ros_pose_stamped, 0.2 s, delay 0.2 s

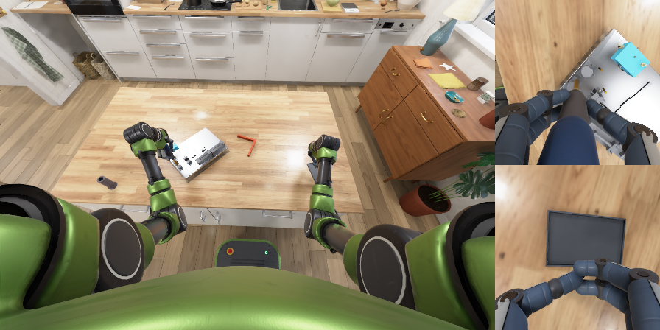R 586 -360 74, -11 -27 -96, -90 -39 21, 0, tips 0 -3 127, 12 5 130, -12 4 130. L 560 421 170, -2 2 -100, 99 -14 -2, 19, tips 0 17 144, 12 -18 146, -12 -20 146. Base. Camera 102 4 876, 50 2 -87, 4 -100 0
right_pose: {position: {x: 0.5863, y: -0.3604, z: 0.0736}, orientation: {x: 0.832, y: -0.535, z: 0.028, w: 0.145}}
right_gripper: {position: 0.0000}
right_thumb: {thumb_x: 0.0000, thumb_y: -0.0034, thumb_z: 0.1275}
right_index: {index_x: 0.0115, index_y: 0.0046, index_z: 0.1297}
right_middle: {middle_x: -0.0115, middle_y: 0.0037, middle_z: 0.1297}
left_pose: {position: {x: 0.5597, y: 0.4207, z: 0.1701}, orientation: {x: -0.755, y: -0.656, z: 0.001, w: 0.015}}
left_gripper: {position: 0.0187}
left_thumb: {thumb_x: 0.0000, thumb_y: 0.0167, thumb_z: 0.1444}
left_index: {index_x: 0.0115, index_y: -0.0178, index_z: 0.1458}
left_middle: {middle_x: -0.0115, middle_y: -0.0203, middle_z: 0.1464}
base: {forward: 0.0000, left: 0.0000, turn_left: 0.000}

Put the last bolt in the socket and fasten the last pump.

right_pose: {position: {x: 0.5860, y: -0.3603, z: 0.0730}, orientation: {x: 0.832, y: -0.535, z: 0.028, w: 0.145}}
right_thumb: {thumb_x: 0.0000, thumb_y: -0.0016, thumb_z: 0.1268}
right_index: {index_x: 0.0115, index_y: 0.0029, index_z: 0.1286}
right_middle: {middle_x: -0.0115, middle_y: 0.0022, middle_z: 0.1283}
left_pose: {position: {x: 0.5600, y: 0.4204, z: 0.1731}, orientation: {x: -0.755, y: -0.656, z: 0.001, w: 0.015}}
left_gripper: {position: 0.0037}
left_thumb: {thumb_x: 0.0000, thumb_y: -0.0104, thumb_z: 0.1313}
left_index: {index_x: 0.0115, index_y: 0.0049, index_z: 0.1360}
left_middle: {middle_x: -0.0115, middle_y: 0.0075, middle_z: 0.1337}
